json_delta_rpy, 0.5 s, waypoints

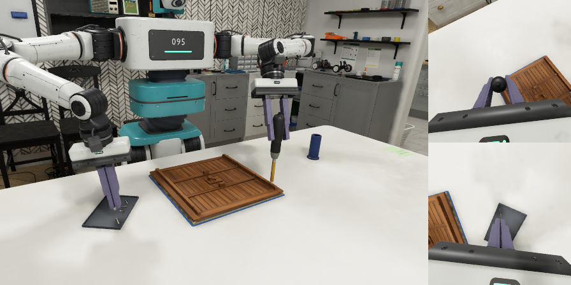R 435 -308 47, 3 13 -99, -35 -93 -13, 2. L 527 139 188, 46 -17 -87, -35 -94 0, 34. Base. Camera 1107 -431 457, -80 49 -35, 51 86 3

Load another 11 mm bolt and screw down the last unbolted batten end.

{"right": {"position": {"x": -2.6, "y": 62.5, "z": 17.3}, "rotation": {"roll": 17.3, "pitch": -18.1, "yaw": 30.0}, "grip": 0.00}, "left": {"position": {"x": -0.1, "y": 0.1, "z": -6.8}, "grip": 0.00}}
